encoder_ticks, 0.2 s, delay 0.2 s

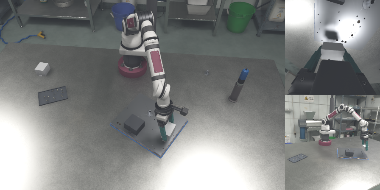R joints -21 49 77 -3 55 112, 474 221 88, 8 18 -98, -92 38 0, 66. Camera 1034 167 965, -65 -7 -76, -10 99 0
1808,2601,2928,2016,2669,3320,66

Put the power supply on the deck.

1853,2623,2938,2026,2620,3374,56
